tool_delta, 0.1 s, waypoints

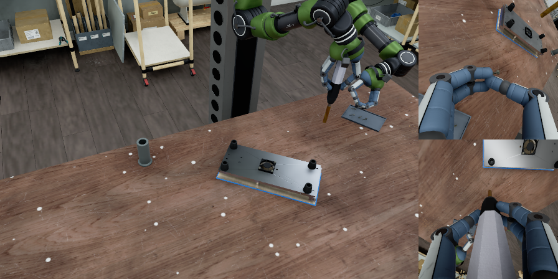R 388 622 920, 1 100 -2, -98 1 21, 19, tips 0 -17 145, 12 20 146, -12 18 146. L 542 805 1056, -49 62 -62, -86 -47 21, 0, tips 0 4 128, 12 -3 130, -12 -4 130. Base. Camera 1683, 1 68 73, 100 -2 0

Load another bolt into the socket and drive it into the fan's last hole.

R459462473500500482486t500528486i500475489m500478491 L529522515487526474500t500500500i500501499m500503498 B500499500
